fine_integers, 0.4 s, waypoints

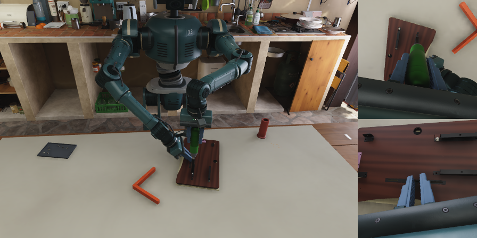R 466 40 791, 0 65 -76, 100 0 0, 12. L 572 34 979, 0 1 -100, -21 -98 -1, 33. Base. Camera 1277 -111 1543, -83 10 -55, 10 99 2
46600,4038,79066,-18162,-18081,-6666,1154,57209,3377,97876,-31169,3377,1,3263,0,0,0

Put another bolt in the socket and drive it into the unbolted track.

46571,4031,78870,-18169,-18100,-6646,1163,57617,3395,97647,-31175,3376,-1,13,-2,12,0
